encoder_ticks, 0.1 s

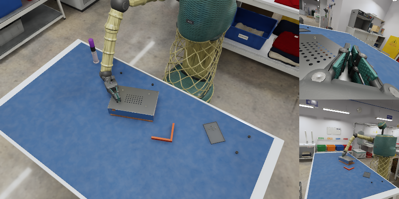R joints 107 12 4 81 -75 73 24, 929 -114 879, 50 87 -5, 87 -50 -2, 6. Torso joints 646. Base. Camera 1575 585 2132, -49 -33 -81, -56 83 -1
3262,2179,2092,2967,1189,2874,2321,6,646,0,0,2048

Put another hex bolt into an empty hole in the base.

3261,2178,2091,2966,1189,2873,2322,3,646,0,0,2048
